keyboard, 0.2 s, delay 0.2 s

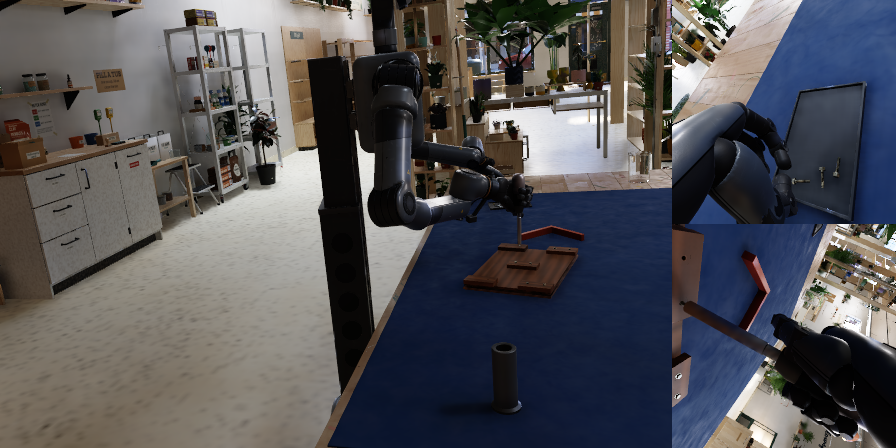R 511 430 1617, 87 31 -38, 37 9 93, 0, tips 67 95 79, 23 31 75, 6 27 64, -12 25 62. L 534 543 2214, -7 100 -1, -81 -6 -58, 0, tips 17 -37 108, 25 -56 109, 6 -44 75, -13 -40 66. Base. Camera 576, -3 25 97, 99 11 0

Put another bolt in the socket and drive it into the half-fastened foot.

-
